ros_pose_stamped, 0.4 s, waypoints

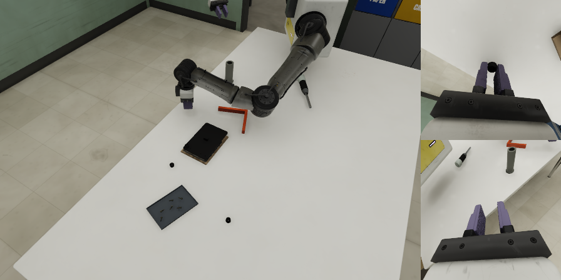R 424 -155 187, -38 82 -43, 90 43 0, 27. L 561 423 45, 0 0 -100, -8 100 0, 16. Base. Camera 418 1364 865, 3 -67 -74, -100 -5 0
right_pose: {position: {x: 0.4240, y: -0.1552, z: 0.1869}, orientation: {x: -0.451, y: -0.714, z: -0.288, w: 0.451}}
right_gripper: {position: 0.0267}
left_pose: {position: {x: 0.5612, y: 0.4226, z: 0.0450}, orientation: {x: -0.038, y: 0.999, z: -0.002, w: 0.001}}
left_gripper: {position: 0.0164}
base: {forward: 0.0000, left: 0.0000, turn_left: 0.000}

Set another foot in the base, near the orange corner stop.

right_pose: {position: {x: 0.4238, y: -0.1547, z: 0.1867}, orientation: {x: -0.451, y: -0.714, z: -0.288, w: 0.451}}
left_pose: {position: {x: 0.4947, y: 0.5217, z: 0.0866}, orientation: {x: -0.253, y: 0.967, z: -0.005, w: -0.001}}
left_gripper: {position: 0.0002}
